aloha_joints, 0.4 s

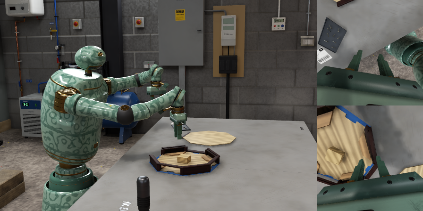R joints 94 9 -64 63 116 -131 -113, 637 -70 857, 1 1 -100, -49 87 1, 33. L joints 106 67 -72 124 148 -132 61, 440 299 933, 0 -1 -100, -71 -71 0, 44. Torso joints 178. Base. Camera 978 -1878 1373, -23 95 -19, 97 23 -2
[1.848, 1.174, -1.251, 2.158, 2.588, -2.303, 1.060, 0.40, 1.645, 0.159, -1.120, 1.108, 2.018, -2.290, -1.971, 0.30, 0.178, 0.000, 0.000, 0.000]

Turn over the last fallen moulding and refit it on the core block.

[1.847, 1.173, -1.251, 2.157, 2.586, -2.303, 1.058, 0.40, 1.644, 0.158, -1.119, 1.105, 2.017, -2.289, -1.973, 0.30, 0.178, 0.029, -0.002, 0.000]
